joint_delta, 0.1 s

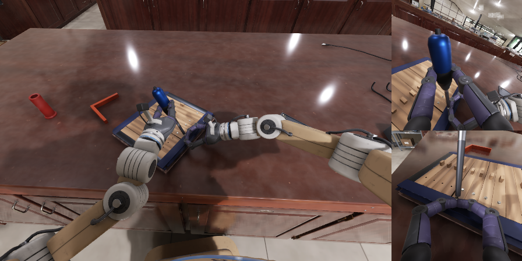R joints 52 26 -71 70 -26 14 134, 506 -27 30, 31 86 -41, 94 -34 0, 0, tips 0 -6 129, 0 5 129. L joints 24 6 -59 105 38 -37 120, 520 1 184, 92 -37 -11, -29 -86 42, 19, tips 0 -9 150, 0 -44 156. Torso joints 443. Base. Head -8 50. Camera 103 -12 548, 63 -9 -77, -14 -99 0

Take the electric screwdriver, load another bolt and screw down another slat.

Rt500502499i500497498 L499499499498500502499485t502449454i498570483 B500500500 E500500
